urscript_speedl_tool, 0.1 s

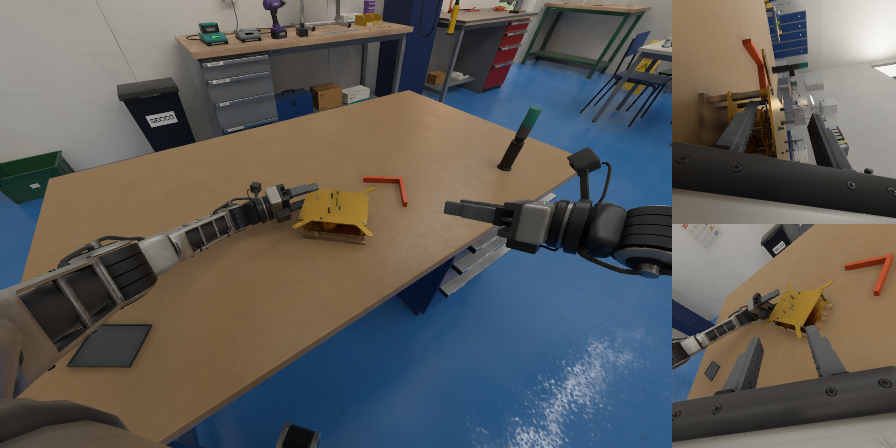R 208 277 317, -68 34 65, 73 40 55, 50. L -64 428 543, 89 0 45, 16 -93 -33, 58. Base. Head 14 45. Camera 508, 0 71 71, 100 0 0

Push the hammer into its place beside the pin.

speedl(in_tool([0.000, 0.000, 0.000, 0.00, 0.00, 0.00]), a=5) # right
rq_move(138) # right
speedl(in_tool([0.000, 0.000, 0.000, 0.00, 0.00, 0.00]), a=5) # left
rq_move(120) # left
set_base([0.000, 0.000, 0.00])
set_head([0.00, 0.00])
